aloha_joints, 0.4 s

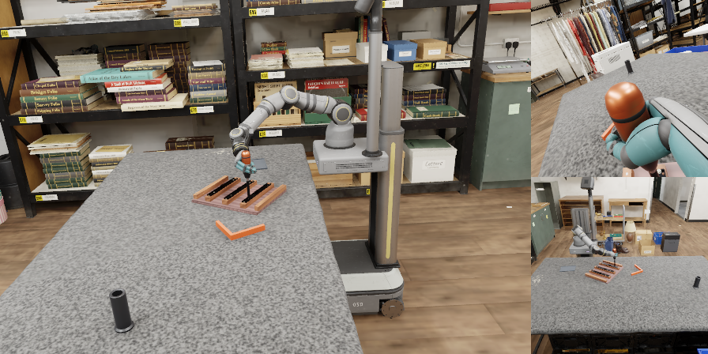R joints -8 64 39 64 43 47 -27, 450 448 154, -69 58 -43, 67 74 -8, 0, tips 13 34 102, 18 40 103, 5 36 102. Torso joints 494. Base. Camera 362 2037 743, 3 -93 -36, -100 -1 -6
[-0.147, 1.122, 0.677, 1.118, 0.752, 0.823, -0.478, 0.00, 0.013, 0.034, 0.102, 0.018, 0.040, 0.103, 0.005, 0.036, 0.102, 0.494, 0.000, 0.000, 0.000]

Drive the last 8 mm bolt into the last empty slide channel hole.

[-0.145, 1.128, 0.678, 1.124, 0.753, 0.817, -0.488, 0.00, 0.011, 0.052, 0.094, 0.016, 0.026, 0.096, 0.004, 0.033, 0.100, 0.494, 0.000, 0.000, 0.000]
